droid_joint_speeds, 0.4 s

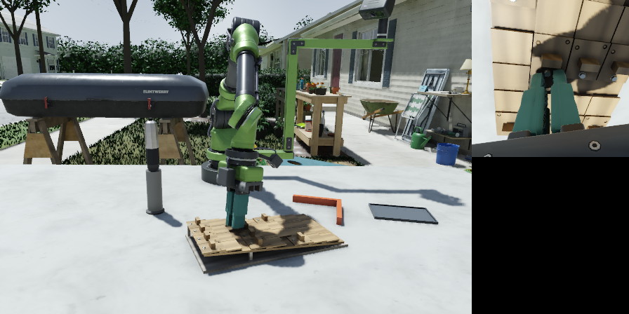R joints -15 35 -13 99 -9 46 42, 470 22 50, 13 -9 -99, 78 62 5, 9. Camera 1157 4 359, -97 2 -24, 2 100 1

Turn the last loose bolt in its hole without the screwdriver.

[-0.11, 0.00, -0.15, 0.04, 0.14, -0.02, 0.51, 0.90]
